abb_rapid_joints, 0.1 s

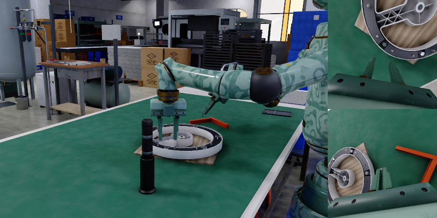R joints 44 8 -43 106 49 -117 100, 554 -45 90, 56 12 -82, -16 -95 -25, 6. L joints 79 39 -62 65 108 -117 -9, 612 341 97, -1 1 -100, -93 -36 1, 38. Torso joints 259. Base. Camera 362 1194 417, 29 -92 -25, -95 -30 1
T_ROB_R: MoveAbsJ [43.8,8.4,-42.5,106.5,49.1,-116.7,99.5], vmax, fine, tool0;
T_ROB_R: g_MoveTo 6.1;
T_ROB_L: MoveAbsJ [79.4,38.6,-62.4,64.5,108.1,-116.9,-8.8], vmax, fine, tool0;
T_ROB_L: g_MoveTo 37.7;
Set_torso [258.7];
Set_base [0.0,0.0,0.0];

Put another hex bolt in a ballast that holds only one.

T_ROB_R: MoveAbsJ [50.1,3.5,-48.7,96.4,43.6,-113.1,94.1], vmax, fine, tool0;
T_ROB_R: g_MoveTo 0.0;
Set_base [0.1,0.0,0.0];
